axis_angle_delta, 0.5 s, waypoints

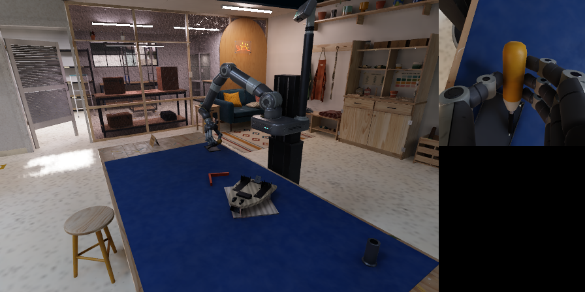R 250 -392 89, -7 55 -83, 99 16 2, 28, tips 0 -24 174, 30 27 179, 0 27 178, -30 28 178. Base. Camera 1134 1188 690, -47 -82 -33, -86 50 -2

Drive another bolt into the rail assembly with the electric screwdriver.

position: -0.3 -2.6 0.0; rotation: -0.01 -0.79 0.62 0.3; gripper: 1.4; thumb: 0.0 2.4 -1.0; index: 0.0 -1.4 -0.5; middle: 0.0 -1.2 -0.3; ring: 0.0 -1.4 -0.5
base: 0.0 0.0 0.0
